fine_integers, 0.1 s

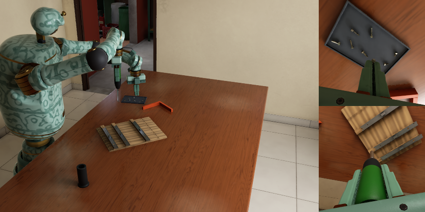R 449 -17 293, 0 0 -100, 0 -100 0, 34. L 552 303 54, 2 -6 -100, 99 15 1, 2. Base. Camera 504 -1623 937, 9 89 -45, 100 -10 1
44898,-1663,29345,-31395,-66,44,3412,55220,30313,5421,20099,23407,-465,180,0,0,0

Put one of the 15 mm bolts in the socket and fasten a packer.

44883,-1657,29432,-31399,-64,33,0,53872,28040,6241,16177,25315,-1810,44,1,4,3
